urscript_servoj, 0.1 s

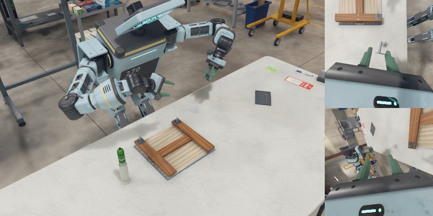R joints 102 49 -62 113 -63 57 -123, 461 -68 332, 0 86 -52, 0 -52 -86, 50. L joints 104 78 -73 123 114 -74 -61, 396 267 229, 0 -53 -85, -97 20 -12, 37. Torso joints 412. Base. Camera 1409 -801 1122, -65 47 -60, 61 79 -4
servoj([1.7749, 0.8600, -1.0844, 1.9791, -1.0996, 0.9970, -2.1417]) # right
rq_move(139) # right
servoj([1.8184, 1.3624, -1.2721, 2.1500, 1.9955, -1.2836, -1.0673]) # left
rq_move(169) # left
set_torso([0.412])
set_base([0.000, 0.000, 0.0000])

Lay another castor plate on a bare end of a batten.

servoj([1.7724, 0.8609, -1.0858, 1.9780, -1.0987, 0.9960, -2.1448]) # right
servoj([1.8059, 1.2563, -1.2507, 2.1510, 1.9985, -1.2054, -0.9367]) # left
rq_move(255) # left
